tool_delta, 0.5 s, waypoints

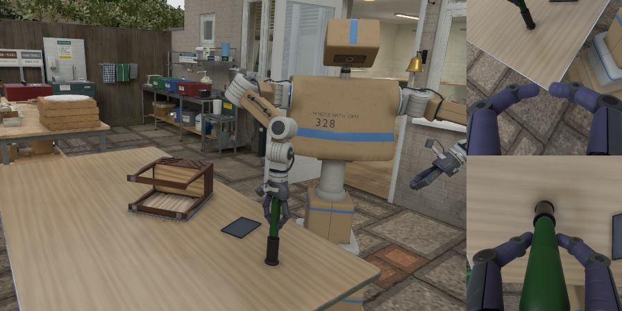R 153 512 1024, 1 100 0, -60 0 80, 23, tips 0 -20 145, 0 20 146. L 555 374 1008, -70 71 10, 32 18 93, 10, tips 0 14 130, 0 -13 130. Base. Camera 654, 1 28 96, 100 -4 0

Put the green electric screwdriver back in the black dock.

R500500500500500500524t500487500i500513501 L500500500500500500501t500500500i500500500
